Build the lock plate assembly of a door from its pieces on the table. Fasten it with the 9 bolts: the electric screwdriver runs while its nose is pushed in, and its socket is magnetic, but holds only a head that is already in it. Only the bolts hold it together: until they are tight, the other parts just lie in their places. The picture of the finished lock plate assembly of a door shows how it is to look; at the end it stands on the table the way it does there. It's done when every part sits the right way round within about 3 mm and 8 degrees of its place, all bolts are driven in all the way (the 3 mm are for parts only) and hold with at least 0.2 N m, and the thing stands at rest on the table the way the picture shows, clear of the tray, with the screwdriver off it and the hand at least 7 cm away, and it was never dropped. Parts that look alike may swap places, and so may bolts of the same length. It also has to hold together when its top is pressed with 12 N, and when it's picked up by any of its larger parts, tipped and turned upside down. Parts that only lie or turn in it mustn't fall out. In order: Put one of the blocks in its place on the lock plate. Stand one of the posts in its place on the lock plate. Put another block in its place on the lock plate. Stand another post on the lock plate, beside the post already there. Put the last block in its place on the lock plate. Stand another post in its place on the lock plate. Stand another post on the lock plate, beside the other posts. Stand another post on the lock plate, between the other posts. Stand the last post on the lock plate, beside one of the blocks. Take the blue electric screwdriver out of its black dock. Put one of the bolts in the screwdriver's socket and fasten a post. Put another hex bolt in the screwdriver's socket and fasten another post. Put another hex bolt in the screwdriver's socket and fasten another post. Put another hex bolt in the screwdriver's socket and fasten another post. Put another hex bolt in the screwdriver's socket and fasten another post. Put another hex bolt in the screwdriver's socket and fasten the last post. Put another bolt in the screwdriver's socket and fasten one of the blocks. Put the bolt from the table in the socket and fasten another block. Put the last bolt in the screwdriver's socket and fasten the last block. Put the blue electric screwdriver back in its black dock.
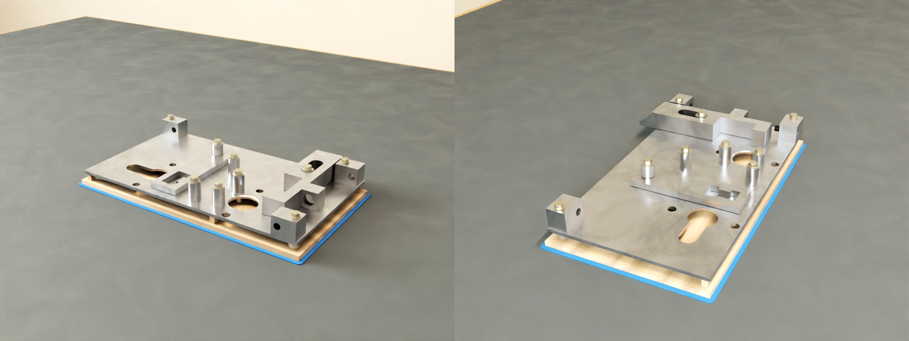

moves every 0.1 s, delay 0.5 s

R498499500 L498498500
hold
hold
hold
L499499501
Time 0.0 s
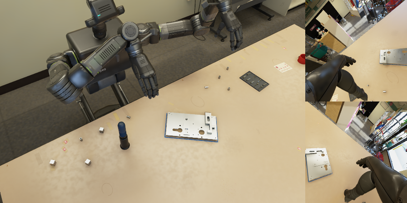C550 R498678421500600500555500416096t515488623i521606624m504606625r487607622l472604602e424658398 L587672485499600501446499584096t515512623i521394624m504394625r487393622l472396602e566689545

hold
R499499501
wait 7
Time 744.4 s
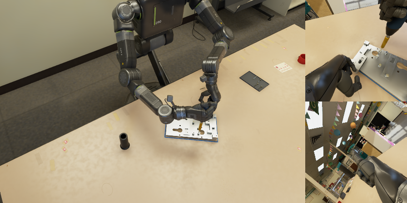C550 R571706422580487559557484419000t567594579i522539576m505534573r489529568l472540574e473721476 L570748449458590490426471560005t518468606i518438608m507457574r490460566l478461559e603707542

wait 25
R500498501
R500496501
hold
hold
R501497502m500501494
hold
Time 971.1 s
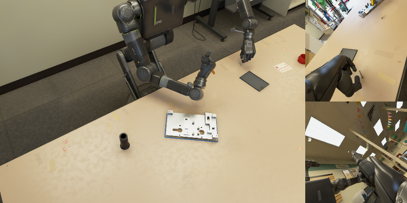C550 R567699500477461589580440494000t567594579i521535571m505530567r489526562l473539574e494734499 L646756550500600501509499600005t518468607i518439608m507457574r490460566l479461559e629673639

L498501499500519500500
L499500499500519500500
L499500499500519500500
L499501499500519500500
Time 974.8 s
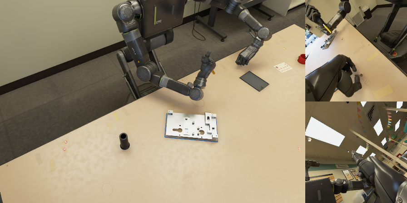C550 R567699500477461589580440494000t567594579i521535571m505530567r489526562l473539574e494733499 L645761548500600500585500553005t518468607i518439608m507457574r490460566l479461559e629700622

hold
L499500500
hold
hold
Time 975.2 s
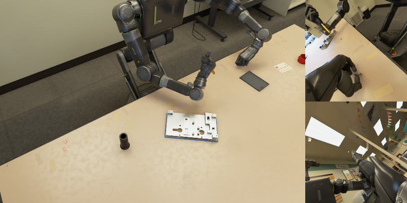C550 R567699500477461589580440494000t567594579i521535571m505530567r489526562l473539574e494733499 L645763547500600500585500552005t518468607i518439608m507457574r490460566l479461559e629701621

Lt500498500i500502500
Lt500495500i500505500
Li500505500
Li501505500
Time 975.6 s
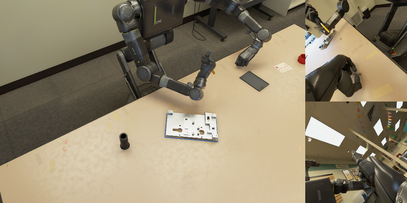C550 R567699500477461589580440494000t567594579i521535571m505530567r489526562l473539574e494733499 L645764547500600500586500552005t518468607i518439608m507457574r490460566l479461559e629702621

Li501505500
Lt500499500i501505500
Lt500498500
L499500500t500501499i500501499
Lt500499498i500502499m500500498r500500498l500500499
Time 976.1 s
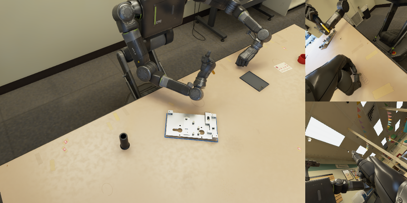C550 R567699500477461589580440494000t567594579i521535571m505530567r489526562l473539574e494733499 L645764547500600500586500552000t518463607i519444608m507457574r490460566l479461559e629702620

Li500501499m500500497r500500497l500500498
L499499501t500497499i500502500m500500497l500500497
Li500502500m500500497r500500497
Lm500500497l500499498
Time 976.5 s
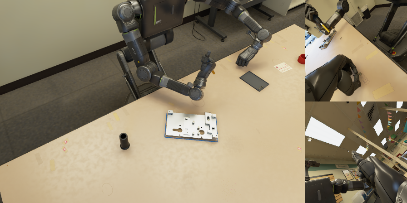C550 R567699500477461589580440494000t567594579i521535571m505530567r489526562l473539574e494733499 L645764547500600500585499552000t518463607i520448608m507457574r490460566l479461559e629702620

L498500500r500499498
hold
Lr500499499
L499500500i500501500
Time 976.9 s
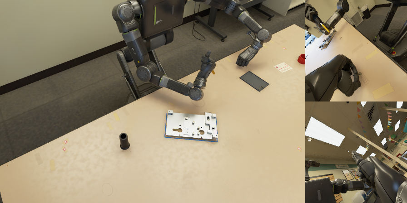C550 R567699500477461589580440494000t567594579i521535571m505530567r489526562l473539574e494733499 L645764547500600500585499552000t517463606i519450607m507457571r490460563l479461557e629702620

hold
hold
hold
hold
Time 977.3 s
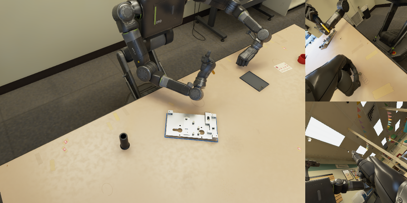C550 R567699500477461589580440494000t567594579i521535571m505530567r489526562l473539574e494733499 L645764547500600500585499552000t517463606i519450607m507457569r490459561l478460555e629702620

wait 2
Le488526496
hold
L498499501501500500500
R498498500499500499500 L499497501
L499495501
L499493500
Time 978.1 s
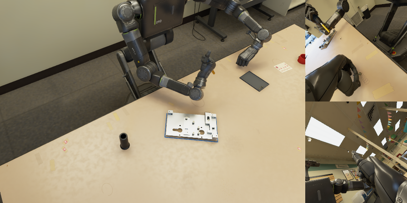C550 R567699500477461589580440494000t567594579i521535571m505530567r489526562l473539574e494733499 L646764547501600500586499552000t517462606i519450607m507457569r490459561l478460555e627705620

R499499501 L499491500
L499489500
L499488501
L498488500m499500501
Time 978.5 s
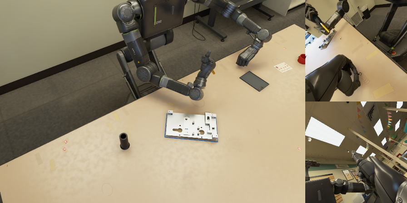C550 R567699500477461589579440494000t567594579i521535571m505530567r489526562l473539574e494733499 L645764547501600501586499552000t517462606i519450607m507457569r490459561l478460555e626708620

L498491500
hold
Lr500500501
hold
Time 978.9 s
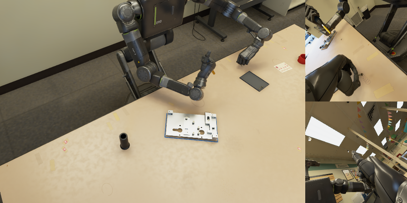C550 R567700500477461589579440494000t567594579i521535571m505530567r489526562l473539574e495733499 L645760548501600501586499552000t517462606i519450607m507457569r490459561l478460555e627706620

hold
hold
hold
hold
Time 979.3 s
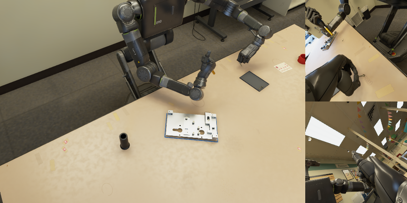C550 R567700500477461589579440494000t567594579i521535571m505530567r489526562l473539574e495733499 L645758548501600501586499552000t517462606i519450607m506457569r490459562l478460555e627706621

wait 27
L499497498500499500500l501500501
L500493491501496500500t500501500i499496500m500500502r500501501
L501490483502492501500t501504501i499491501r500500502l501501503
L502491478502488502500t500506502i498489501m500499503r500500502
L503495476503485503500t500505500m500500502r500500502
L503500476503485503500m500500502r500500502l500500502
L503502478502487502500i500499500m500500502
L502504482501492501500r500500501
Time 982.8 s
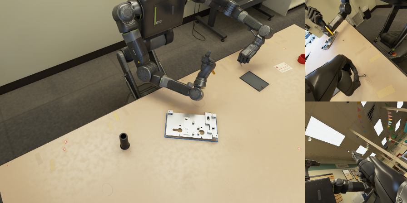C550 R567700500477461589579440494000t567594579i521535571m505530567r489526562l473539574e495733499 L646756545500600502584499555000t517462606i519448607m506457570r490459562l479460556e627706618

L501504486500496500500
L500502493
hold
hold
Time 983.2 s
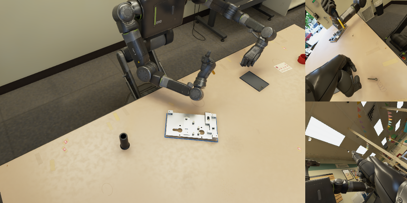C550 R567700500477461589579440494000t567594579i521535571m505530567r489526562l473539574e495733499 L647755536495600505572500569005t517468607i518438608m506457573r490459565l479461559e628708612

L499499501
hold
L499499500
hold
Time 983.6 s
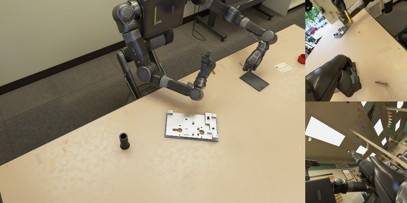C550 R567700500477461589579440494000t567594579i521535571m505530567r489526562l473539574e495733499 L648757530494600506567500575005t517468606i518438608m506456574r490459566l479461560e627710607

hold
hold
hold
hold
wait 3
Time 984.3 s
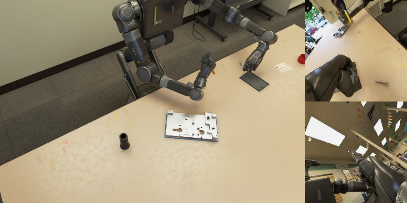C550 R567700500477461589579440494000t567594579i521535571m505530567r489526562l473539574e495733499 L648757530494600506567500575005t517468606i518438608m506456574r490459566l479461560e627710607

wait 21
L498498505500502500500
L497498513500504499500
L496498521499508498500
L495497526498512498500
L496498527498514498500
L496499525497515498500
L495501520497515498500
L496503516498514499500
L497507509499511499500
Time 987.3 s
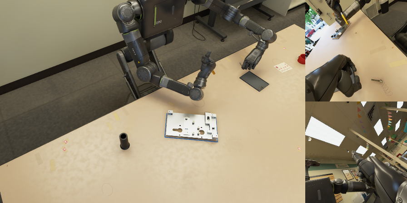C550 R567700500477461589579440494000t567594579i521535571m505530567r489526562l473539574e495733499 L647757537496600505573499569005t517468606i518438608m506456574r490459566l479461560e627709613

L499511504499506499500
L499510501
hold
hold
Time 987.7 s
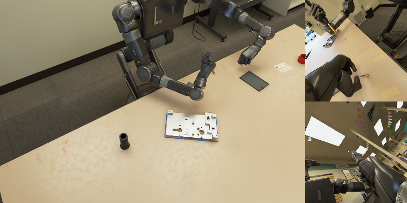C550 R567700500477461589579440494000t567594579i521535571m505530567r489526562l473539574e495733499 L646757545500600502584499554005t517468606i518438608m506456574r490459566l479461560e627707618

hold
hold
hold
hold
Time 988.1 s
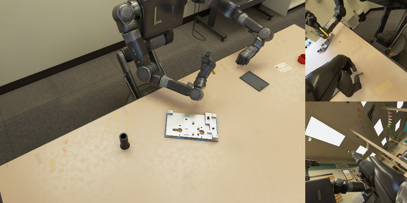C550 R567700500477461589579440494000t567594579i521535571m505530567r489526562l473539574e495733499 L646762548501600500589499545005t517468606i518438608m506456574r490459566l479461560e626708618

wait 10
L499500500500501500500
L498503500
L498504501500501500500
L499503501
L499501500
L499500500
L499500500
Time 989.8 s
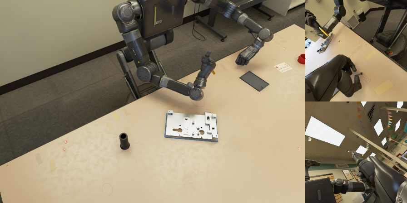C550 R567700500477461589579440494000t567594579i521535571m505530567r489526562l473539574e495733499 L646762548501600500590499544005t517468606i518438608m506456574r490459566l479461560e626708617

hold
hold
L499499501
Lt500495500i500506499
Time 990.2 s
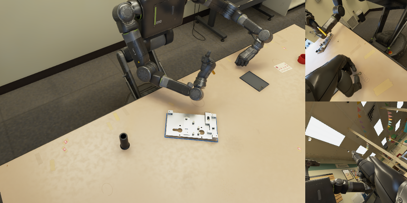C550 R567700500477461589579440494000t567594579i521535571m505530567r489526562l473539574e495733499 L645764548501600500590499544005t517468606i518438608m506456574r490459566l479461560e626709617

L499499500
Li501505500
L498499500i500505500
Li500505500
Lt500499500i501505500
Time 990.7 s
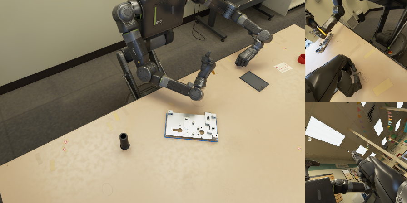C550 R567700500477461589579440494000t567594579i521535571m505530567r489526562l473539574e495733499 L646764548501600500590499544004t517467606i518439608m506456574r490459566l479461560e626709617

Lt500498500
L499499500t500496500
L499500500t500499499i500502498
Lt500499498i500503497m500500497r500500498l500500498
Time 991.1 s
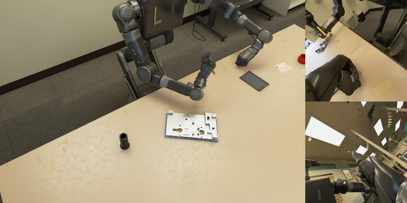C550 R567700500477461589579440494000t567594579i521535571m505530567r489526562l473539574e495733499 L645764548501600500590499544000t517463606i519445608m506456574r490459566l479461560e626709617

Lr500500497
Li501503498m500500497l500500497
L499500501m500500497r500500497
Lt501498500m500500497l500499498
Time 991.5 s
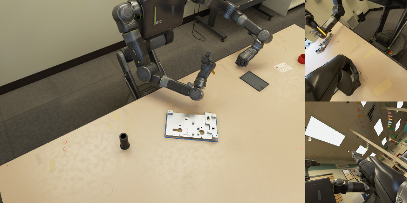C550 R567700500477461589579440494000t567594579i521535571m505530567r489526562l473539574e495733499 L645764548501600500590499544000t517462607i519448609m506456574r490459566l479461560e626709617

Li500502499r500499498
Ll500499499
L499500500
hold
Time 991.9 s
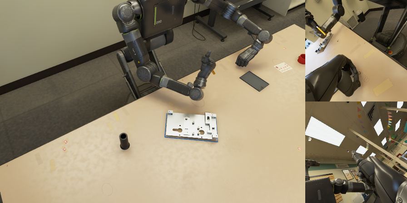C550 R567700500477461589579440494000t567594579i521535571m505530567r489526562l473539574e495733499 L645765548501600500590499544000t517463605i519448608m506456571r490459563l479461557e626709617

hold
hold
hold
hold
hold
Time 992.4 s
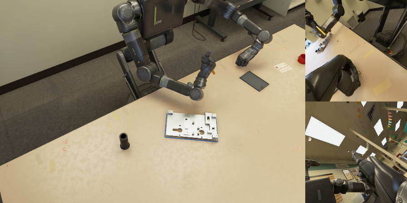C550 R567700500477461589579440494000t567594579i521535571m505530567r489526562l473539574e495733499 L645765548501600500590499543000t517463606i519448608m506456568r490458561l478460555e626709617

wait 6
Le491516493
L499499500
L498498500
L498496501
L498494500
L499492500
L500490500
L500488500
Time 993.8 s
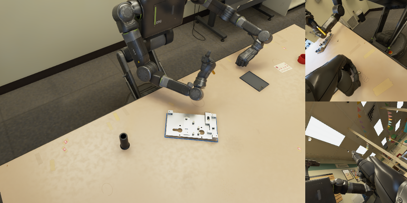C550 R567700500477461589579440494000t567594579i521535571m505530567r489526562l473539574e495733499 L646765548501600500590499544000t518463606i519448608m506456568r490458561l478460555e624713616

L499488500m500500501
L498489500r500500501
L498493500
hold
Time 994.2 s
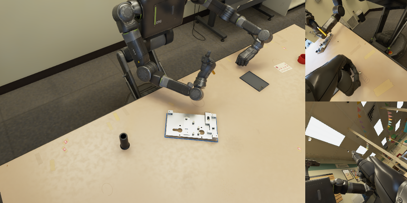C550 R567700500477461589579440494000t567594579i521535571m505530567r489526562l473539574e495733499 L645763548501600500590499543000t518462606i519448608m506456568r490458561l478460555e624712616

hold
hold
hold
hold
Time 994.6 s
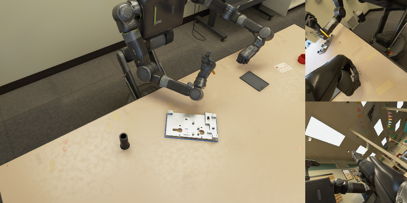C550 R567700500477461589579440494000t567594579i521535571m505530567r489526562l473539574e495733499 L645759548501600500590499543000t518462606i519448608m506456569r490459561l478460555e625711617

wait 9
Lt499499499
hold
hold
hold
Lt500499500
hold
hold
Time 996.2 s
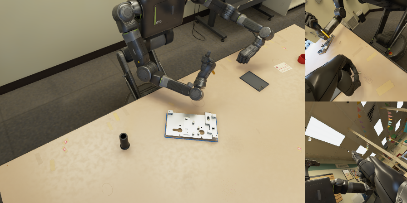C550 R567700500477461589579440494000t567594579i521535571m505530567r489526562l473539574e495733499 L645759548501600500590499544000t518462606i519448608m506456569r490458562l478460555e625711616

hold
hold
hold
hold
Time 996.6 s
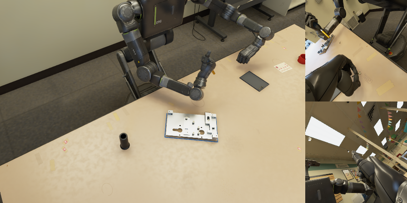C550 R567700500477461589579440494000t567594579i521535571m505530567r489526562l473539574e495733499 L645759548501600500590499544000t517462606i519448608m506456569r490458562l478460555e625711616

hold
hold
hold
hold
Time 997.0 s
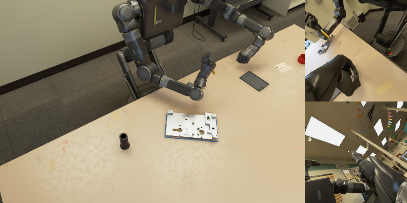C550 R567700500477461589579440494000t567594579i521535571m505530567r489526562l473539574e495733499 L645759548501600500590499544000t517462606i519448608m506456569r490458562l478460555e625711616

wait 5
L497498499501500501500
L493495495503497501500
L488493490504494502500
R498498500 L482491485506491503500
L477490481508489505500
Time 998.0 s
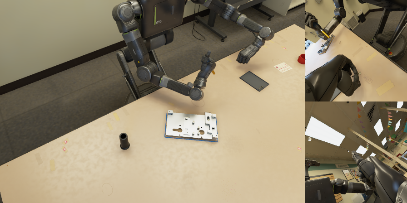C550 R567700500477461589579440494000t567594579i521535571m505530567r489526562l473539574e495733499 L645759548501600500590499544000t517462606i519448608m506456569r490458562l478460555e625711616

L475490480509487506500
L475490479509486506500
L476492480509486507500
L477493481509486508500
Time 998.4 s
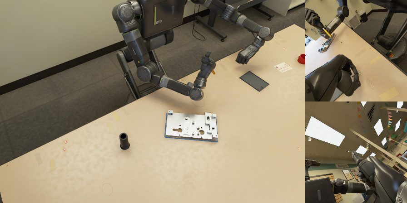C550 R567700500477461589579440494000t567594579i521535571m505530567r489526562l473539574e495733499 L641757544497600506586499550000t517462606i519448608m506456569r490458562l478460555e625712614

L479494482509486509500
L481494483508485509500t501498499
L482496485507485509500
L483497487507486509500
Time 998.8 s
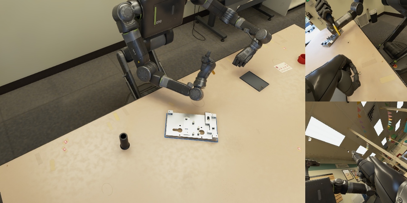C550 R567700500477461589579440494000t567594579i521535571m505530567r489526562l473539574e495733499 L632753537488598517577499564000t517462606i519448608m506456569r490458562l478460555e624714610

L482497487507486510500
L483497487506485510500
L484497488505486510500
L485496488505486510500
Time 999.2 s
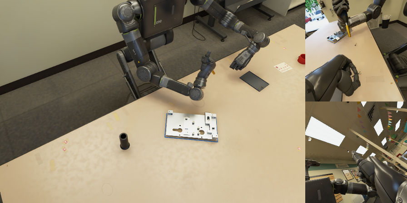C550 R567700500477461589579440494000t567594579i521535571m505530567r489526562l473539574e495733499 L622751529469592525560499580000t518462606i519448608m506456569r490458562l478460555e622718603

L486496489504486511500
L486497490504485511500
L487498490503485511500
L487498490502485511500
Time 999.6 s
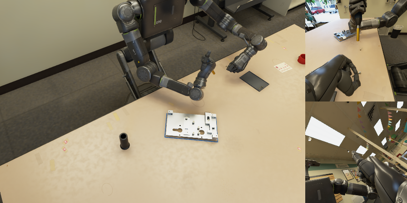C550 R567700500477461589579440494000t567594579i521535571m505530567r489526562l473539574e495733499 L615750523450583525542498591000t518462606i519448608m506456569r490458562l478460555e619721602

L487498491502486511500
L488498491502486512500
L488499491501486512500
L488500492500485512500
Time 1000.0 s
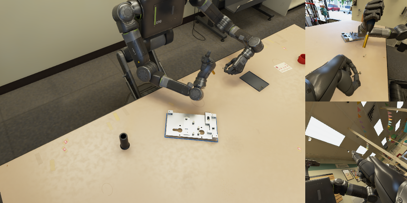C550 R567700500477461589579440494000t567594579i521535571m505530567r489526562l473539574e495733499 L609749518433572517522497597000t518462606i519448608m506456569r490458562l478460555e616725603

L489500492499485511500
L489499492499485512500
L489499493499486512500
L490499493498486511500
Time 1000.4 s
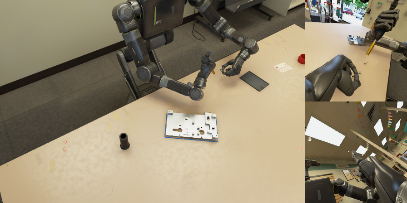C550 R567700500477461589579440494000t567594579i521535571m505530567r489526562l473539574e495733499 L603748514419559503502497600000t518462606i519448608m506456569r490458562l478460555e611729606

L490499493497485511500
L490499494496485511500
L490499495496485511500t500499499
L491499496496487510500
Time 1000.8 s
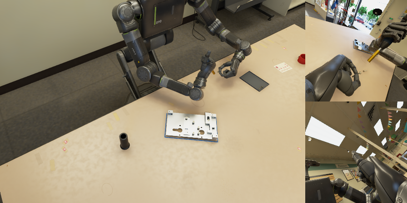C550 R567700500477461589579440494000t567594579i521535571m505530567r489526562l473539574e495733499 L600748510412546487484497599000t518462606i519448608m506456569r490458562l478460555e605733609

L493498497496489508500
L494496497497492506500
L493494495499496503500
L492493495
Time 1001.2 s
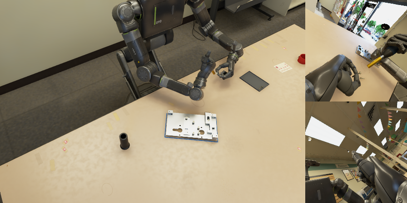C550 R567700500477461589579440494000t567594579i521535571m505530567r489526562l473539574e495733499 L595747506411529464461496592000t518462606i519448608m506456569r490458562l478460555e592739615

hold
hold
hold
hold
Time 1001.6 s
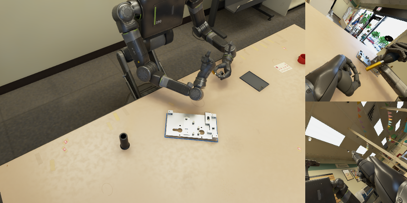C550 R567699500477461589579440494000t567594579i521535571m505530567r489526562l473539574e495733499 L593746504414519452451496587000t518462606i519449608m506456569r490458562l478460555e585742617

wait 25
Lt499498500
hold
hold
hold
hold
